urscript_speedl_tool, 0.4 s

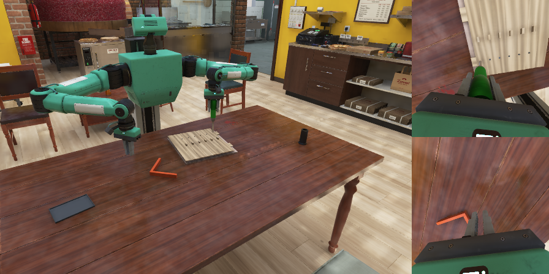R -338 614 1068, 0 100 0, -93 0 36, 12. L 50 574 1504, -1 100 0, -100 -1 -7, 37. Base. Camera 747, 0 45 89, 100 -1 0

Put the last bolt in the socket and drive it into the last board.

speedl(in_tool([0.000, 0.000, 0.000, 0.00, 0.00, 0.00]), a=5) # right
rq_move(227) # right
speedl(in_tool([0.011, 0.010, 0.001, 0.01, 0.00, 0.00]), a=5) # left
rq_move(255) # left
set_base([0.000, 0.000, 0.000])
